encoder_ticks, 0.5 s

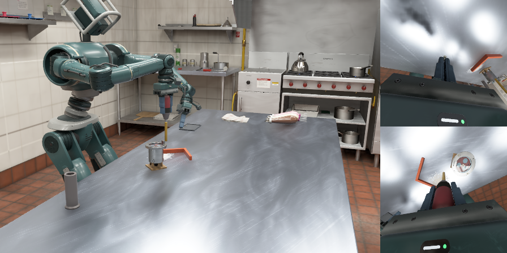R joints 84 29 -77 93 -96 100 -99, 486 -112 235, 2 -1 -100, -32 -95 0, 36. L joints 84 69 -113 98 -65 53 46, 408 299 67, -3 -47 -88, 54 -75 38, 2. Torso joints 400. Base. Camera 1095 -1598 553, -31 92 -24, 95 32 1
3002,2381,1176,3106,959,3191,923,36,2999,2839,767,3163,1303,2651,2568,2,400,0,0,2048

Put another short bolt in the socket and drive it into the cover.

3000,2382,1175,3107,957,3189,926,0,2823,2699,926,3085,1512,2588,1941,3,403,0,0,2048
